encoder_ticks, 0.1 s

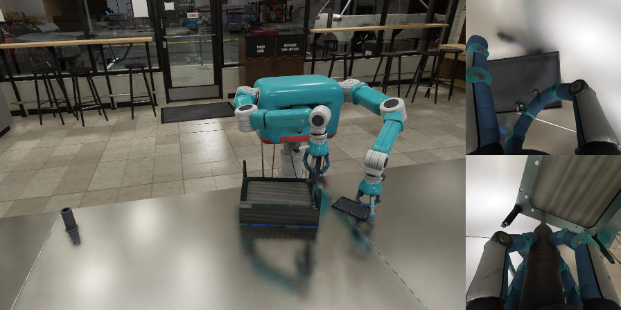R joints 88 31 -61 70 88 -99 -86, 538 -97 219, -1 3 -100, -80 60 3, 25, tips 0 -19 122, 18 0 122, 0 20 122, -19 0 122. L joints 89 28 -101 62 -76 64 122, 561 129 33, 1 -1 -100, 27 96 -1, 0, tips 0 4 110, 83 0 118, 0 -5 111, -83 0 118. Torso joints 401. Base. Camera 1484 -544 793, -89 12 -45, 15 99 -3
3050,2402,1350,2850,3048,918,1064,25,0,-19,122,18,0,122,0,20,122,-19,0,122,3056,2367,904,2750,1182,2779,3437,0,0,4,110,83,0,118,0,-5,111,-83,0,118,401,0,0,2048

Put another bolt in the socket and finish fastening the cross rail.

3042,2400,1346,2849,3045,925,1061,10,1,5,107,-16,5,98,3,-15,96,12,6,101,3055,2388,914,2786,1170,2762,3361,0,0,1,108,83,0,118,0,-1,107,-82,0,118,401,0,0,2048
